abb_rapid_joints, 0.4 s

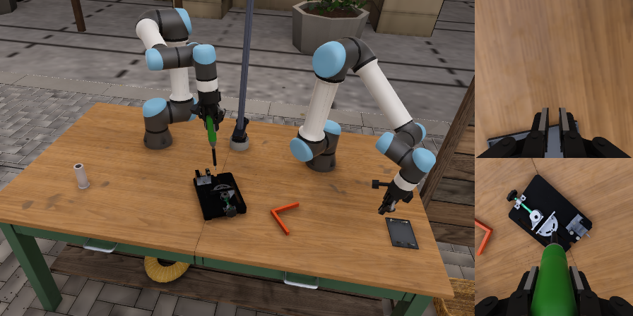R joints 31 -7 99 97 87 -126, 375 -55 341, 4 9 -100, -39 -92 -10, 33. L joints -52 6 122 116 87 30, 424 646 87, -9 -20 -98, -99 15 6, 11. Camera 1505 226 1048, -79 -12 -60, -18 98 3
T_ROB_R: MoveAbsJ [31.3,-6.9,98.8,96.5,86.6,-125.5], vmax, fine, tool0;
T_ROB_R: g_MoveTo 33.2;
T_ROB_L: MoveAbsJ [-51.7,6.4,121.8,116.1,87.4,29.7], vmax, fine, tool0;
T_ROB_L: g_MoveTo 11.0;

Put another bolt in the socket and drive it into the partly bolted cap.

T_ROB_R: MoveAbsJ [26.5,-10.4,103.9,93.8,89.6,-128.2], vmax, fine, tool0;
T_ROB_R: g_MoveTo 23.6;
T_ROB_L: MoveAbsJ [-57.1,7.2,127.7,132.8,89.9,28.9], vmax, fine, tool0;
